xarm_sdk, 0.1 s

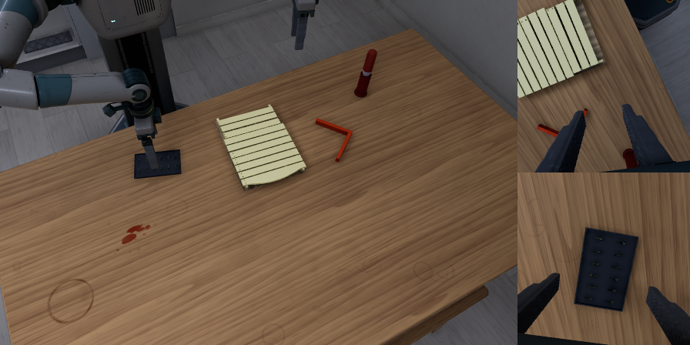R 506 -100 91, 0 0 -100, -96 29 0, 122. L 481 401 307, 0 0 -100, -94 34 0, 52. Base. Camera 1363 -197 1133, -50 27 -82, 46 89 2
right.set_servo_cartesian([506.5, -99.9, 90.6, 180.0, 0.1, -107.0])
right.set_gripper_position(808)
left.set_servo_cartesian([480.6, 401.0, 307.3, -179.8, -0.1, -109.8])
left.set_gripper_position(347)
base.move(0.0, 0.0, 0.0)

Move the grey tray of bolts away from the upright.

right.set_servo_cartesian([507.0, -100.0, 88.4, 179.9, 0.1, -107.0])
right.set_gripper_position(781)
left.set_servo_cartesian([480.6, 400.9, 307.3, -179.9, 0.0, -109.8])
